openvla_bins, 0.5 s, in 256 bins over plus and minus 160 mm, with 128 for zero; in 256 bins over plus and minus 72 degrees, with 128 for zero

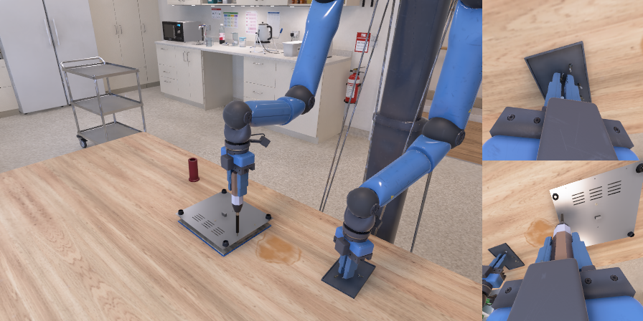R -10 81 944, 0 90 44, -63 -34 70, 33. L 291 305 896, -4 90 42, -39 -41 83, 11. Base. Camera 694, 0 -90 -44

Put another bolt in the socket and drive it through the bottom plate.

127 132 131 128 128 128 62 128 135 131 128 128 128 29 128 128 128
